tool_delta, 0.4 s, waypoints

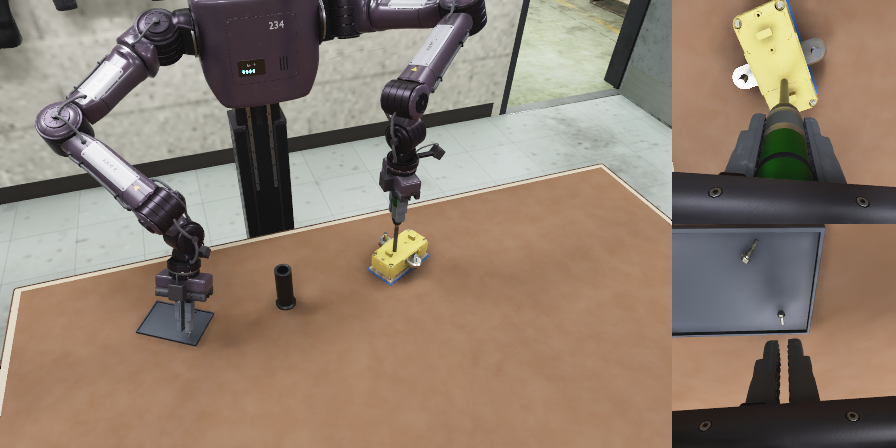R -336 931 750, -7 91 -41, 98 0 -17, 7. L 135 796 971, -2 100 0, 31 1 -95, 29. Base. Camera 1736, -1 65 76, 100 1 0

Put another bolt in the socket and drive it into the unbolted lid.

R505501511500500499502 L501500490500499500471 B500500500
